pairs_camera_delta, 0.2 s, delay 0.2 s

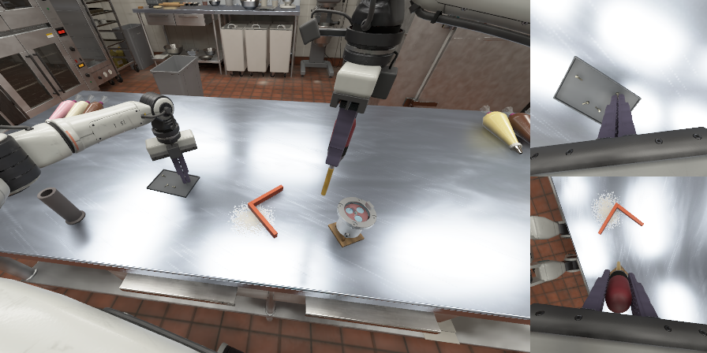R 141 -47 401, 0 71 71, 47 -62 63, 36. L -272 7 694, 0 71 70, 89 -32 32, 2. Base. Head 18 45. Camera 511, 0 -71 -71

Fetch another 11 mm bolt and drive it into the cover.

R: position x=+0 y=-1 z=-1 grip=-10 | L: position x=+6 y=-9 z=-12 rotation rx=-0.6 ry=+2.5 rz=+0.4 grip=-2 | base forward=+0 left=+0 turn_left=+0.0
